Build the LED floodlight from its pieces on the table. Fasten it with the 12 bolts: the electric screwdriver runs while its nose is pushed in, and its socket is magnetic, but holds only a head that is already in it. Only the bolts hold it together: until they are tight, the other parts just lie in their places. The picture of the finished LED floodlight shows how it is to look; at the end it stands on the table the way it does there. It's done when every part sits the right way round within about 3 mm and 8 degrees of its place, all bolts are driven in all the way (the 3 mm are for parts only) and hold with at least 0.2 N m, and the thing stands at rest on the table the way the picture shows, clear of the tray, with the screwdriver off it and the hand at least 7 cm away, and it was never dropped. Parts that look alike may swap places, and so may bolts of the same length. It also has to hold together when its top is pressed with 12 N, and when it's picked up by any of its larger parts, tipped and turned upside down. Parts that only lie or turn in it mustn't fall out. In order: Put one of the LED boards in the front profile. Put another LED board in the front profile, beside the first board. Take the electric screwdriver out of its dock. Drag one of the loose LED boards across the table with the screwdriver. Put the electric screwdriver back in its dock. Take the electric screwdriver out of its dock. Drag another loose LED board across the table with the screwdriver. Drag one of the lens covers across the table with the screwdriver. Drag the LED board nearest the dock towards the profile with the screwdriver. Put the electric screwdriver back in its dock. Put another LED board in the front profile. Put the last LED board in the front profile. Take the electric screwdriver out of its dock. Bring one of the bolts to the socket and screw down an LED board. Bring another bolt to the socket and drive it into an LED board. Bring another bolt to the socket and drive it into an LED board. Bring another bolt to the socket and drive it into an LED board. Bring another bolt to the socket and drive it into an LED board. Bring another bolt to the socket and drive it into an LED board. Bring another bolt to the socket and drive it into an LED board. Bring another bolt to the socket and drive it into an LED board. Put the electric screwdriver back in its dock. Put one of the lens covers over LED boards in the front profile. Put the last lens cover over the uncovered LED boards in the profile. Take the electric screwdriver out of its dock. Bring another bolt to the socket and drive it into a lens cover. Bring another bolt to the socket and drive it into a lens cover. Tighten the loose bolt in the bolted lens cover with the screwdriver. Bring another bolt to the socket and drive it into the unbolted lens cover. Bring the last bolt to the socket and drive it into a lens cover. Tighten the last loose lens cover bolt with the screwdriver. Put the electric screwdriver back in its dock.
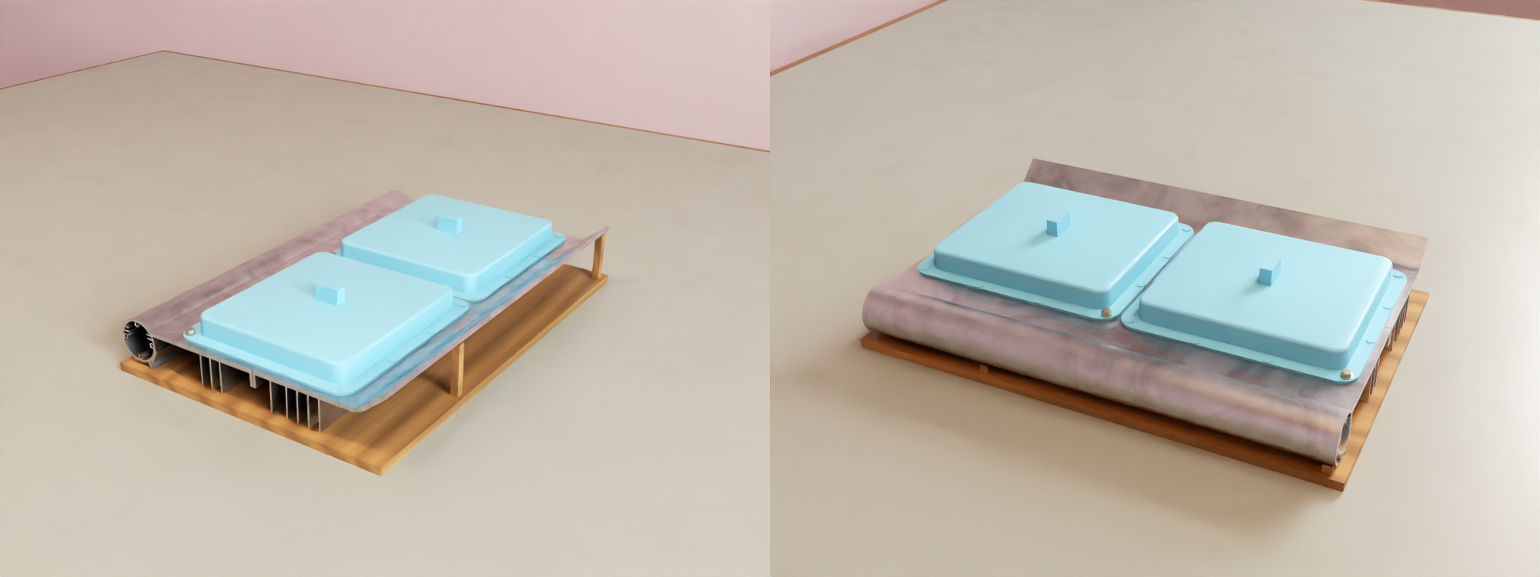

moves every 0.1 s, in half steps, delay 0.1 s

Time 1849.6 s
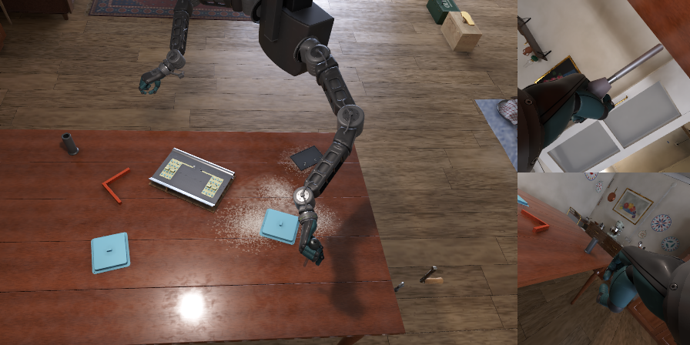C553 R392826605463590478423457452003t517534606i518560608m507543574r490540566e445753710 L568786371566506426575494566000t536437603i520465570m506467570r491469565e599751491

B509518426
Lr500488486 B508519423
B508520420
B507522418
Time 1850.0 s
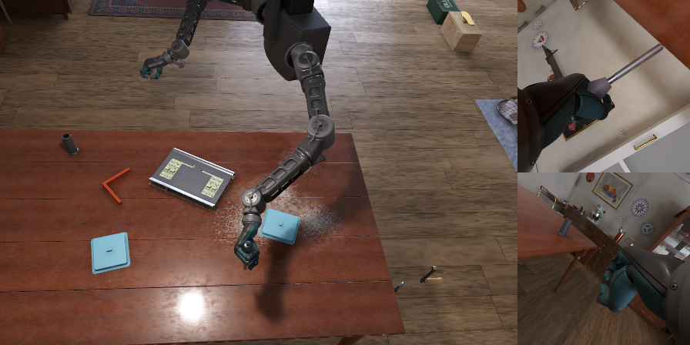C553 R391826635459590487414457471003t517534606i518560608m507543574r490540566e467753725 L510785366548506413588494548000t536437603i520465570m506467570r491469565e567751477

B505523416
Li501491487 B504524415
B502525415
Lr499488487 B501525415
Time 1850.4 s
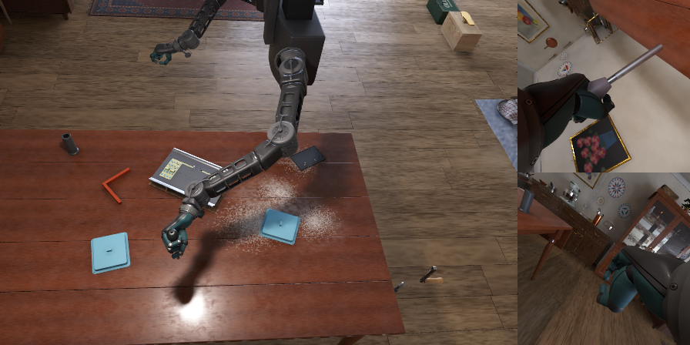C553 R398826662458590496410457490003t517534606i518560608m507543574r490540566e489753733 L456786374528506404596494528000t536437603i520464570m506467570r491469564e540751470

B500524415
B498524415
B496523417
Lr498488486 B495522419
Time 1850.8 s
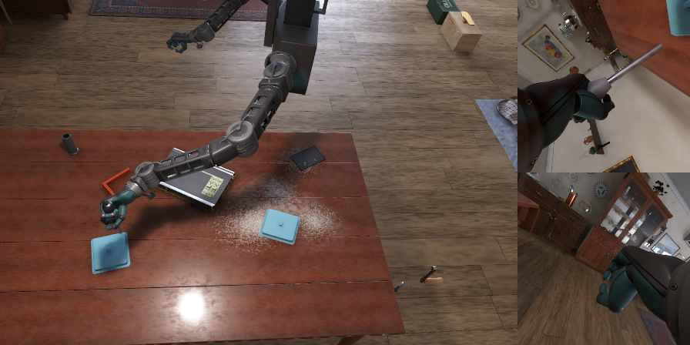C553 R417826691458590507411457514003t517534606i518560608m507543574r490540566e522753736 L399785398503506400600494502000t536437603i520464570m506467570r491469565e505751469

Li500492486 B494521422
B493519424
B492517428
Lm500485492 B492515432
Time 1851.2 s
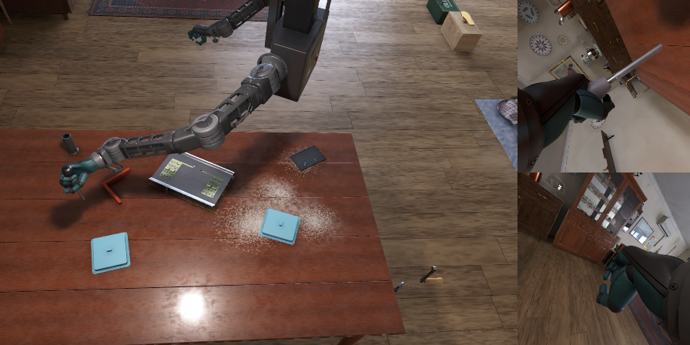C553 R446826715461590518417457537003t517534606i518560608m507543574r490540566e564753730 L352785437476506403597494476000t535437603i519464570m506467570r491469565e470751479

B493514436
B493512440
B492510446
B493509451
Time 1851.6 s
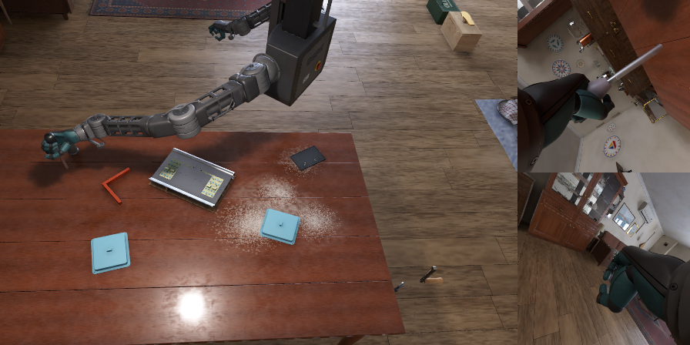C553 R471826727465590525426457552003t517534606i518560608m507543574r490540566e589753721 L327785472458506409591494458000t535437603i519465570m506467570r491469565e452751491

B494508457
Lr499488486 B495506463
Li501492486 B495505469
B496503475
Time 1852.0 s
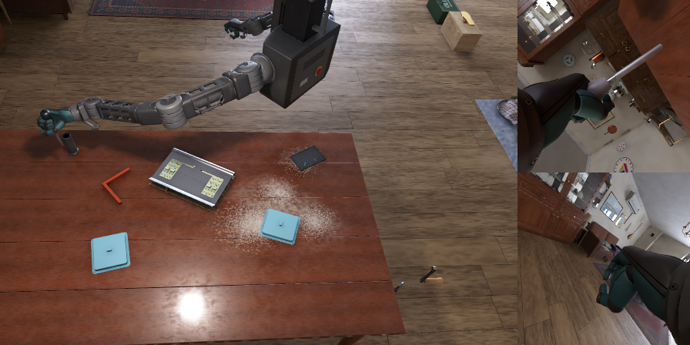C553 R490826733469590529433457560003t517534606i518560608m507543574r490540566e605753713 L315785498448506415585494447000t535437603i519465570m506467570r491469564e442751500

B497502482
B499502489
B500501495
hold
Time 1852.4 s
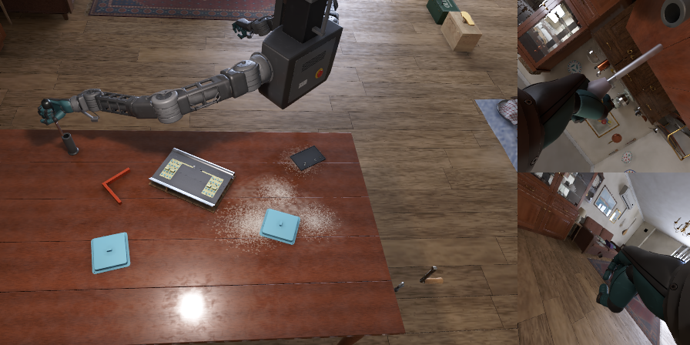C553 R498826735470590531436457564003t517534606i518560608m507543574r490540566e610753710 L311786509443506418582494443000t536437603i520465570m506467570r491469564e439751504

Lr500488485
hold
Lm499485492
hold
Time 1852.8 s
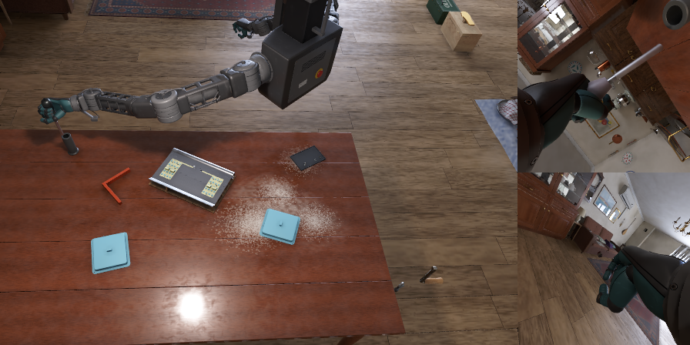C553 R498826735470590531436457564003t517534606i518560608m507543574r490540566e610753710 L311785509443506418582494443000t536437603i520465570m506467570r491469564e439751504

hold
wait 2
Lr499489485
L500500500500500500500m500485492
hold
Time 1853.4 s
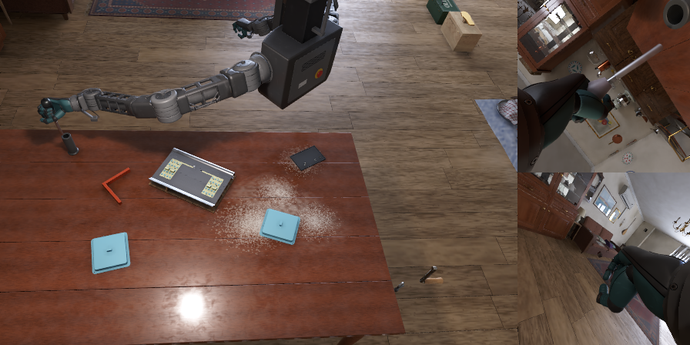C553 R498826735470590531436457564003t517534606i518560608m507543574r490540566e610753710 L311786509443506418582494443000t536437603i520465570m505467570r491469564e439751504

hold
hold
hold
L497498506
L494498522502502499500
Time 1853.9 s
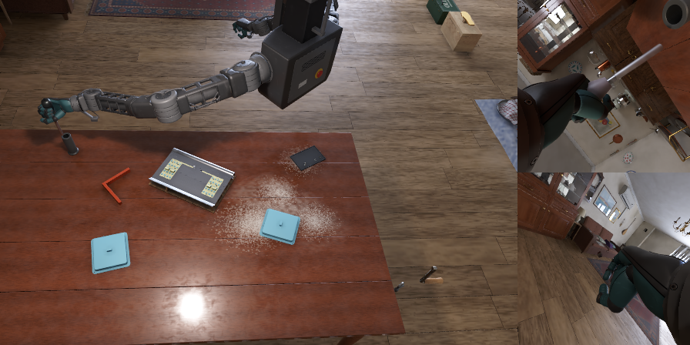C553 R498826735470590531436457564003t517534606i518560608m507543574r490540566e610753710 L311786509443505418582494443000t536437603i520465570m505467570r491469564e439751504

L492502532502504499500
L493510529r499489485
L493520517500502500500
L495528507
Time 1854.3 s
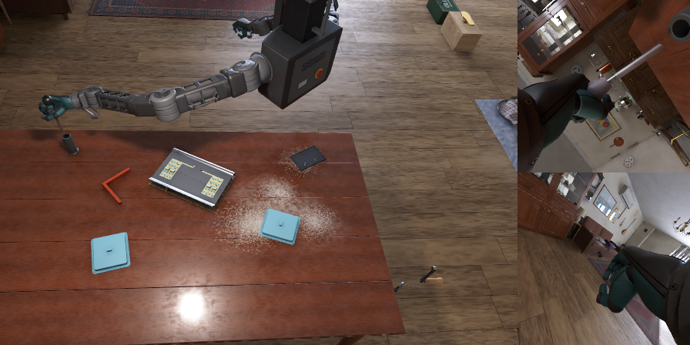C553 R498826735470590531436457564003t517534606i518560608m507543574r490540566e610753710 L310787514442506419581494441000t536437603i520465570m505467570r491469564e438753507

L498526501
Li501492486
hold
hold
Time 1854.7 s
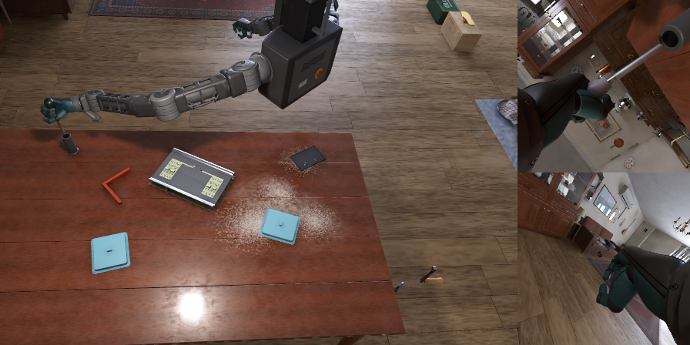C553 R498826735470590531436457564003t517534606i518560608m507543574r490540566e610753710 L310792515441505419581494441000t536437603i520465570m505467570r491469564e437755509

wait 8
Lr498489485
hold
hold
hold
hold
Lr499489485
hold
hold
hold
hold
Lr500489485
hold
hold
hold
hold
hold
Lm500485493
hold
hold
hold
hold
hold
Lr499489485
hold
L500500500
L501512502504500500500
L504522503
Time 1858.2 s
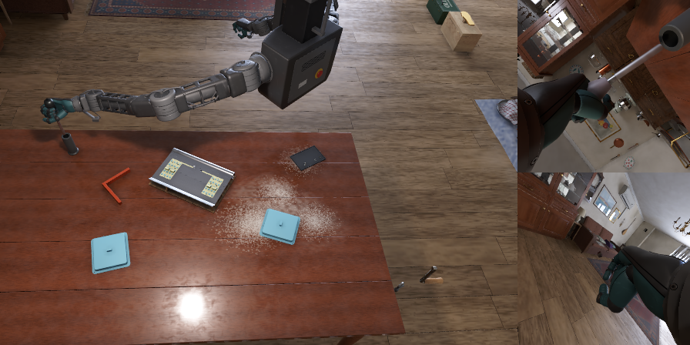C553 R498826735470590531436457564003t517534606i518560608m507543574r490540566e610753710 L310793515441506419581495441000t536437603i520465570m506467570r491469564e437755509

L504526503
L502524499
L499526498
L498530501
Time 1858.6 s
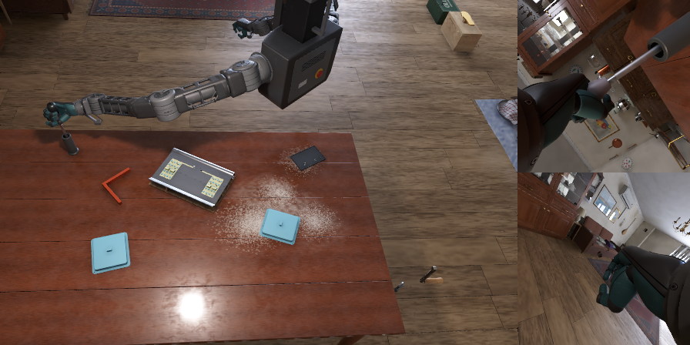C553 R498826735470590531436457564003t517534606i518560608m507543574r490540566e610753710 L310798515441506419581495441000t536437603i520465570m506467570r491469564e436757511

L497540504
L496548502m499485492
L498550501
L499548498
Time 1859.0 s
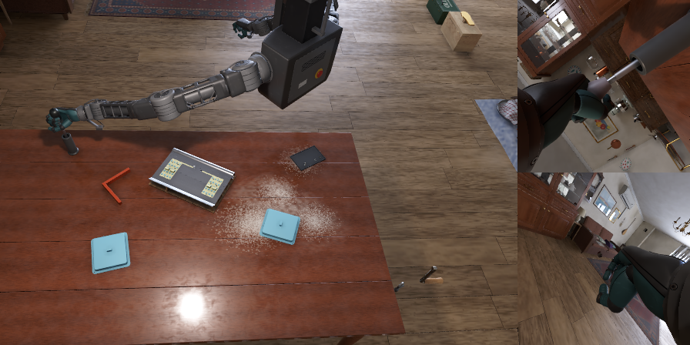C553 R498826735470590531436457564003t517534606i518560608m507543574r490540566e610753710 L310807515441506419581495441000t536437603i520465570m505467570r491469564e436761515

L500544500
L501540502
L499524503
hold
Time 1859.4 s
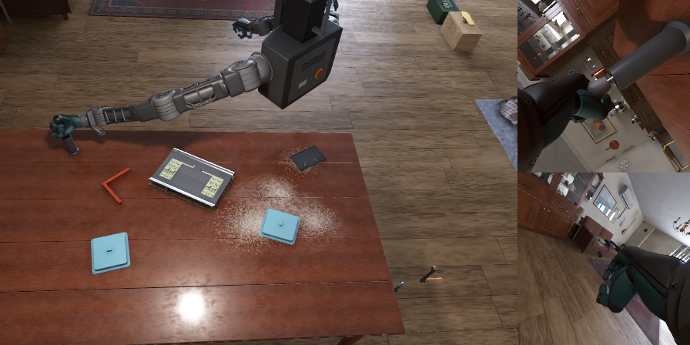C553 R498826735470590531436457564003t517534606i518560608m507543574r490540566e610753710 L310817516441506419581495441000t536437603i520465570m505467570r491469564e435767521

hold
hold
Lm500485492
hold
L499498498i501492485r498489485
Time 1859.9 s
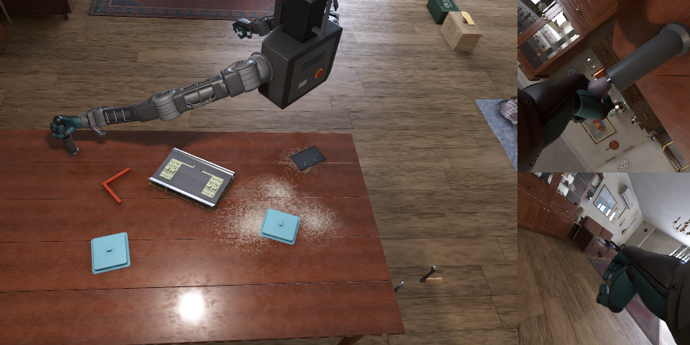C553 R498826735470590531436457564003t517534606i518560608m507543574r490540566e610753710 L310817516441506419581495441000t536437603i520465570m505467570r491469564e435767521

hold
L499502498
L499504498
L500506500r499489485
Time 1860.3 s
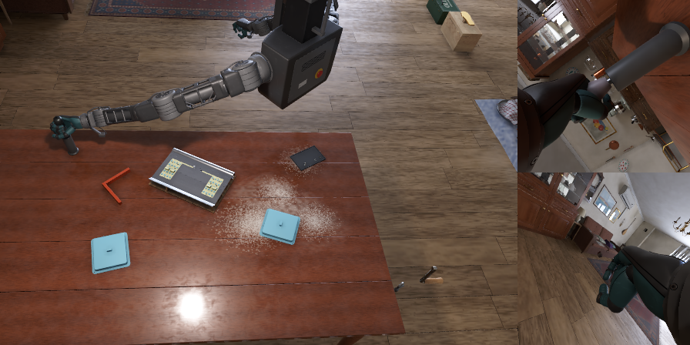C553 R498826735470590531436457564003t517534606i518560608m507543574r490540566e610753710 L310817515441506419581495441000t536437603i520465570m505467570r490469564e435767521

L500506500
L500506500
L499506498
L498506501
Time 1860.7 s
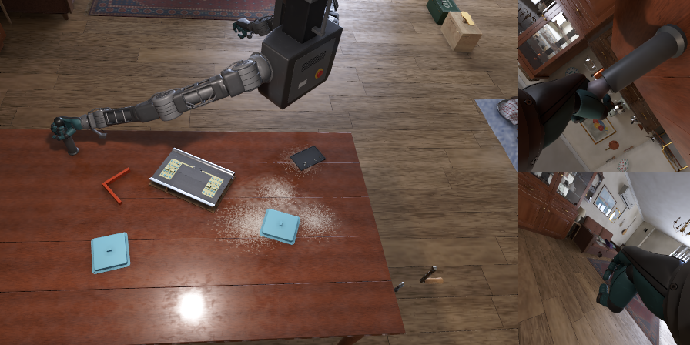C553 R498826735470590531436457564003t517534606i518560608m507543574r490540566e610753710 L310818515441506419581495441000t536437603i520465570m505467570r491469564e435768522

L500506500r500489485
L500506500i501492486
L500506500
L498506501
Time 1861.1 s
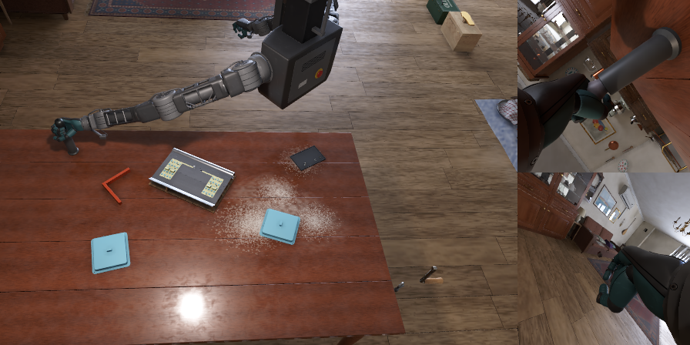C553 R498826735470591531436457564003t517534606i518560608m507543574r490540566e610753710 L310820515441506419581495441000t536437603i520465570m505467570r491469564e435769523

L498506501
L498500501500500500500
hold
hold
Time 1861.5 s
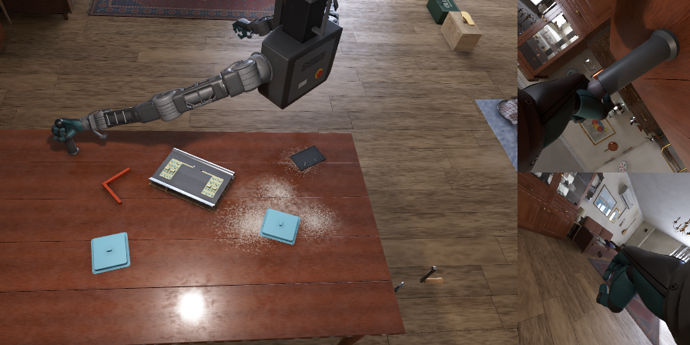C553 R498826735470591531436457564003t517534606i518560608m507543574r490540566e610753710 L310820515441507420580495440000t536437603i520465570m505467570r491469564e436769523

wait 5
Li501496496m500497498r500497498
Lt499504505i500500505m500497501r499497499
Lt499522517i501494532m500493519r499499506
Lt490544523i502467553m499466547r498483538
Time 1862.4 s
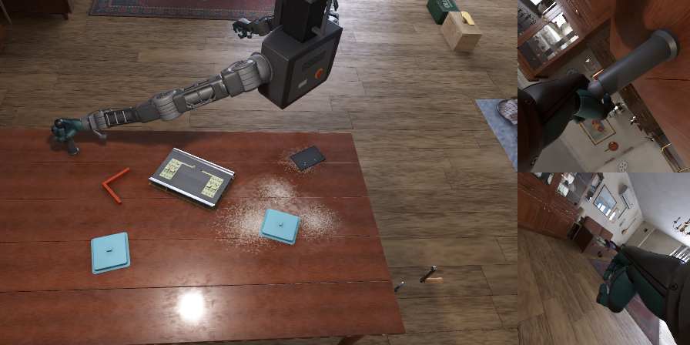C553 R498826735470590531436457564003t517534606i518560608m507543574r490540566e610753710 L310820515441507420580495440000t536445611i520466581m505466576r490469570e435769523

L499498498t484557515i504433545m499436550r496447554
Lt487548503i501442519r497433542
Lt488529496i499467498m500462506r499444513
Lt493516496i498489497m500483499
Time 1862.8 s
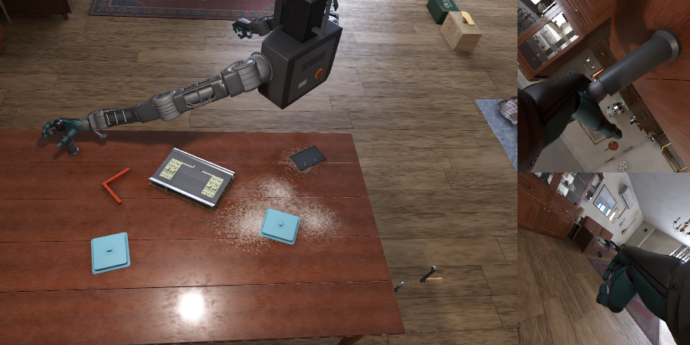C553 R498826735470590531436457564003t517534606i518560608m507543574r490540566e610753710 L310820515441506419580495441082t521501626i522403627m504406627r487411624e435770524

Lr500489498
hold
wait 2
Lt500498501i500501500m500502500r500502500
L505500504502500499500t500499501i500499500m500501500r500501500
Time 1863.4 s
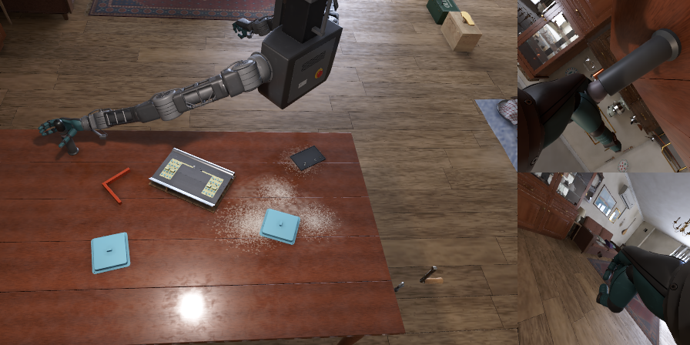C553 R498826735470590531436457564003t517534606i518560608m507543574r490540566e610753710 L310820515441506419581495441096t515513623i521396625m504394625r487393622e435770524

L513498511t500498501i500499500r500501500
L521498518t500501500i500496499m500499500r500498500
L526498527
L535496543
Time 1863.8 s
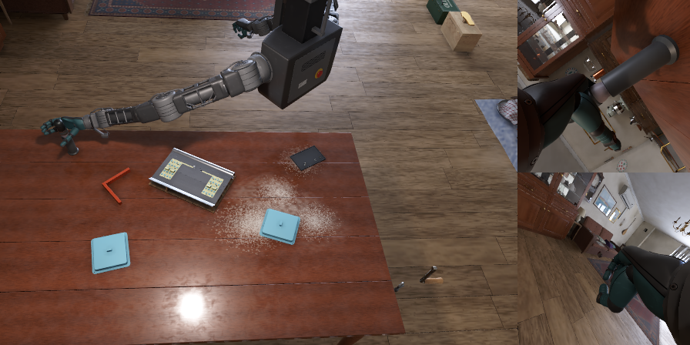C553 R498826735470590530436457564003t517534606i518560608m507543574r490540566e610753710 L313820517441507419581495441096t515511623i521396625m504395625r487394622e436768520

L546494564
L554494575
L559494580
L549474565
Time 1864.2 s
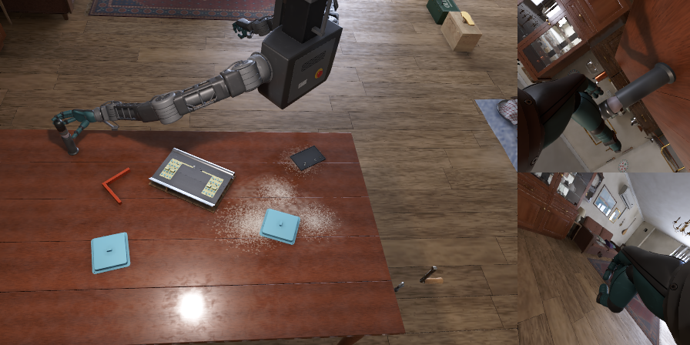C553 R498826735470590531436457564003t517534606i518560608m507543574r490540566e610753710 L324819532441507420580495441096t515512623i521396625m504394625r487393622e437765514

L529446541r500501500
L513428527498500501500
L512426530500504500500t500499500i501500500m500501500r500501500
L520444550499508498500e499474489
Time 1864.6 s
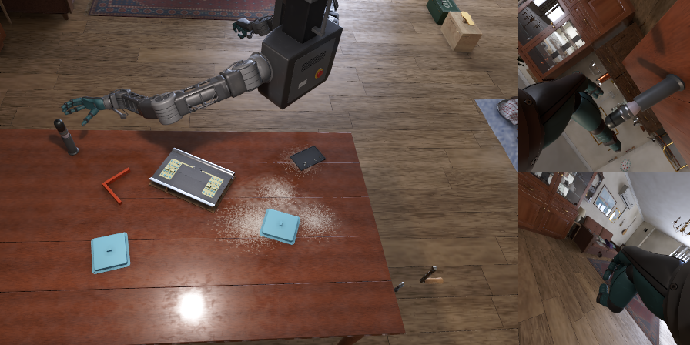C553 R498826735470590530436457564003t517534606i518560608m507543574r490540566e610753710 L329809540441507420580495441096t515512623i521396625m504394625r487394622e437761511

L528464573499512498500t500497501i500501500
L536478587500514500500m500502500r500502500
L542482586500516500500t500497501m500501500r500501500
L544480585500516500500t500495501i500498499r500504500
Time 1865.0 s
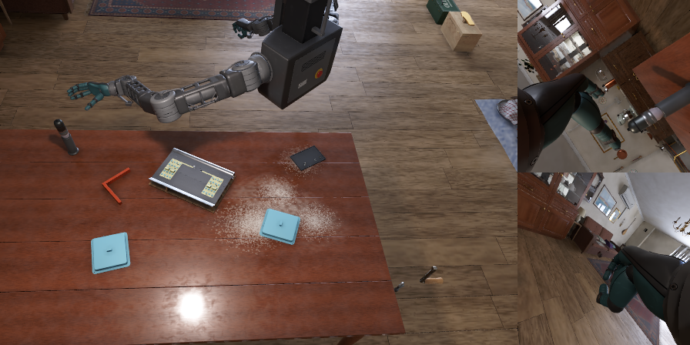C553 R498826735470590531436457564003t517534606i518560608m507543574r490540566e610754710 L336800557433508426574494433096t515509624i521401626m504396625r487395622e437757510

L542478586500516500500t500485503i500503501m500504501r500505500
L546474584500516500500t500475503i500509502m500507501
L555468580498516501500t501463500i500517502m500511500r500503500
L557464576499514503500t501475499i500512501r500502500e494492510
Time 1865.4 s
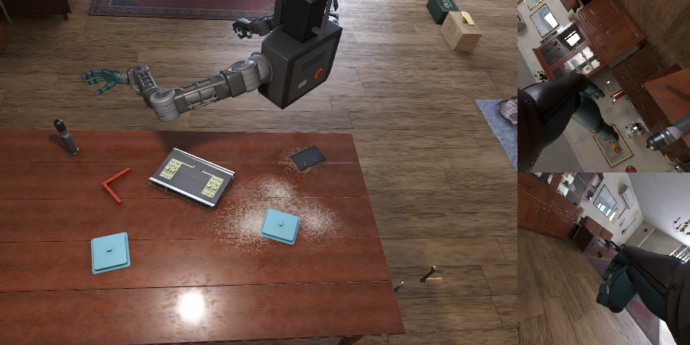C553 R498826735470590531436457564003t517534606i518560608m507543574r490540566e610754710 L345795574426508434566494425076t515494627i521406627m504400626r487400622e436758512

L556464574501514502500t501478495i500513500m500508500r500504500
L557462572501516502500t499519498i500496497m500509500r500513500
L561460567500516504500t499529499i500492497m500502500r500508500
L566458562500516504500t499529499i500487497m500496499r500501500
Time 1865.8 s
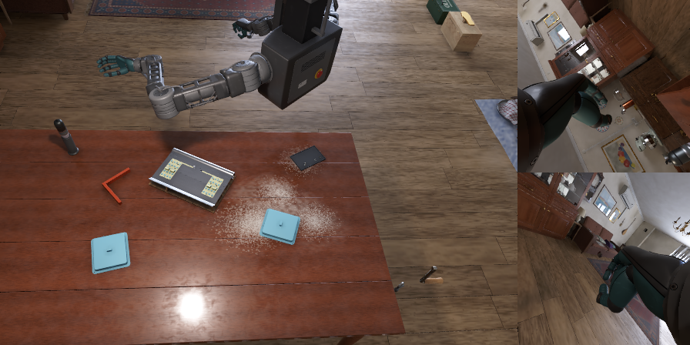C553 R498826735470590531436457564003t517534606i518560608m507543574r490540566e610754710 L358786592417507444556495417046t516477625i521418627m504413626r487410622e435757515

L568458559502516504500t500511499i500497499m500499499r500501500
L569456556502516504500t500505500i500496500m500497500r500497500
L569456551500514504500
L571454548501514506500e494492515
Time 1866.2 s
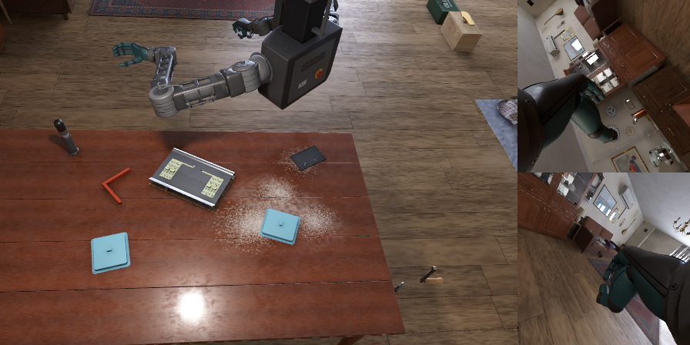C553 R498826735470590531436457564003t517534606i518560608m507543574r490540566e610754710 L373777605411504454545497411073t515497624i521409626m504409625r487409622e434757517

L574450544501516506500
L566454533501514506500
L551464522502510504500
L530476513
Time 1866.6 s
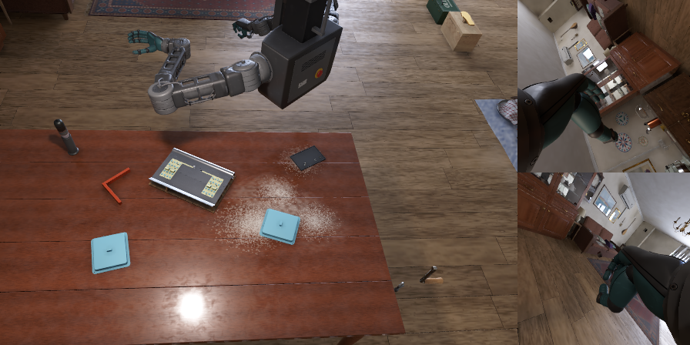C553 R498826735470590531436457564003t517534606i518560608m507543574r490540566e610753710 L386768613407501463537500407075t515498625i521408626m504408626r487407622e433755519

L512490505501502502500
hold
hold
hold
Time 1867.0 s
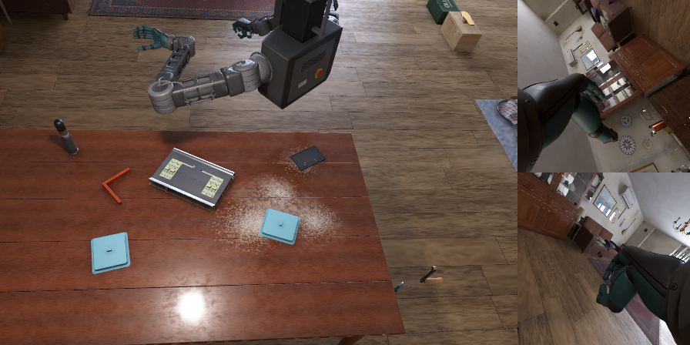C553 R498826735470590531436457564003t517534606i518560608m507543574r490540566e610753710 L390765615406501466534501406075t515498625i521408626m504408626r487407622e433755519

hold
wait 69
B500500502
B500500507
B500500513
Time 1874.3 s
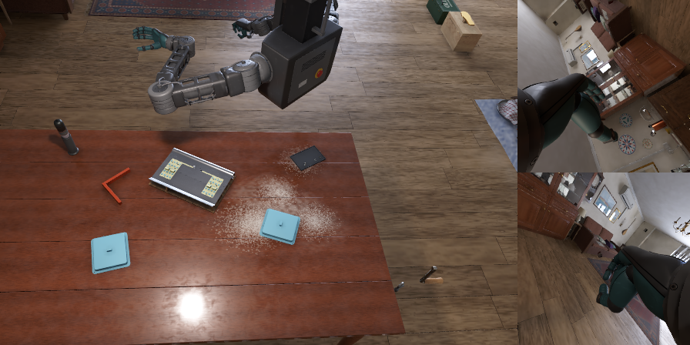C553 R496826735470590530435457563003t517534606i518560608m507543574r490540566e609753711 L390765613406501465535501406075t515498625i521408626m504408626r487407622e434755518

B500500518
B500500523
B499500529
B499501535
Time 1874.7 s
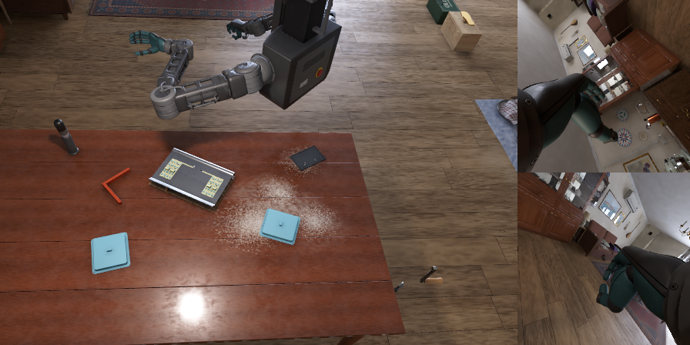C553 R488826731468590529432457559003t517534606i518560608m507543574r490540566e603753713 L388765604408501460540501408075t515498625i521408626m504408626r487407622e436755513

B500501540
B500500545
B499500550
B499501554
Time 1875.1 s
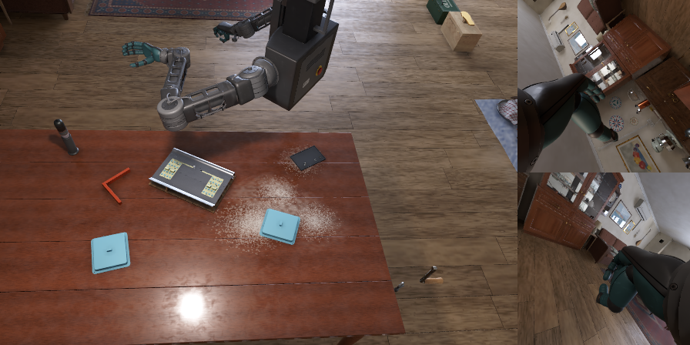C553 R467826719465591524424457549003t517534606i518560608m507543574r490540566e582753717 L387765578415501447553501415075t515498625i521408626m504408626r487407622e449755494

B500501558
B500501563
B499501567
B499501570
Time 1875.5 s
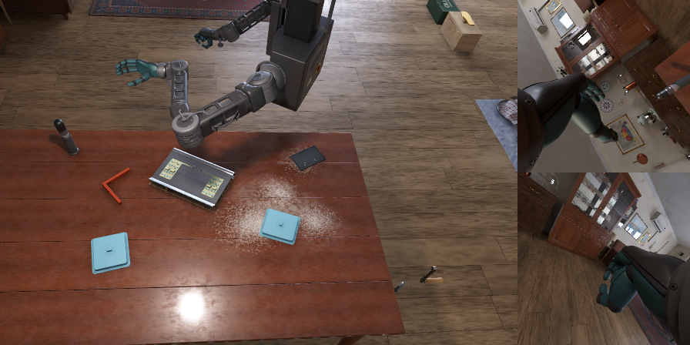C553 R442826698461590517416457534003t517534606i518560608m507543574r490540566e556753718 L390765545427501432568501427075t515498625i521408626m504408626r487407622e466755474

B500501573
B500501576
B499502579
B499502581
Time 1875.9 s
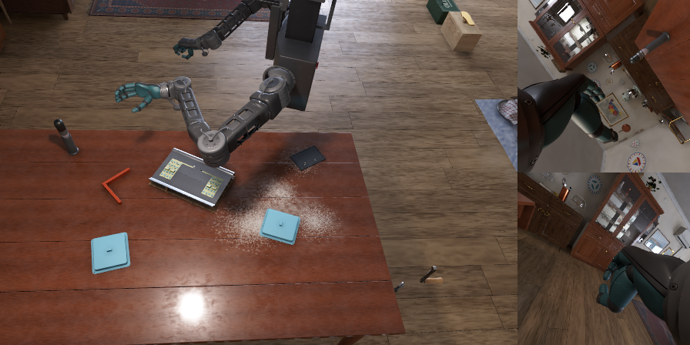C553 R418826668458591508411457514003t517534606i518560608m507543574r490540566e524753713 L402765507444501417583501444075t515498625i521408626m504408626r487407622e493755454

B500502583
B500502584
B499502585
B500502586
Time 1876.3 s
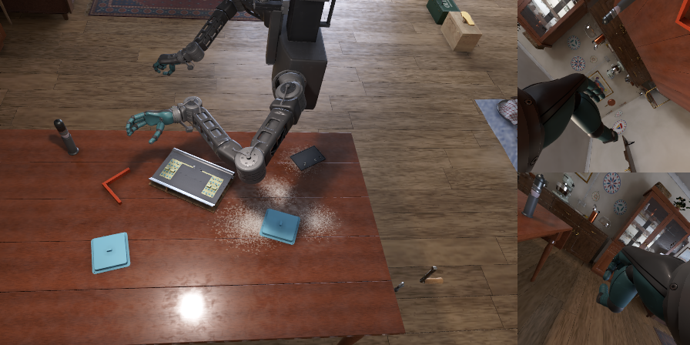C553 R402826633457590498410457494003t517534606i518560608m507543574r490540566e500753703 L421765473463501407593501463075t515498625i521408626m504408626r487407622e517755443

B501502587
B500502587
B500502587
B500501586
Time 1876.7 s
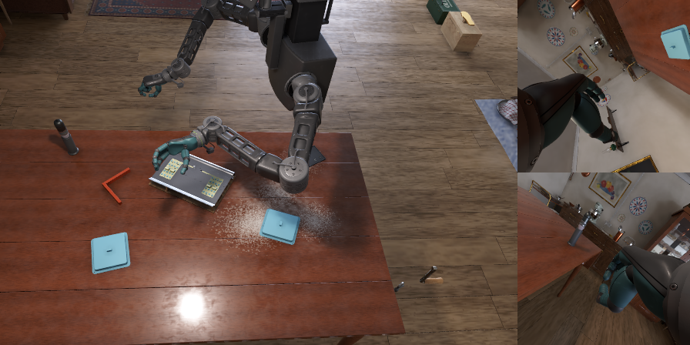C553 R393826584460591486415458468003t517534606i518560608m507543574r490540566e463753675 L458765435492501400600501492075t515498625i521408626m504408626r487407622e563755435

B500501584
B501502583
B501502581
B501502579
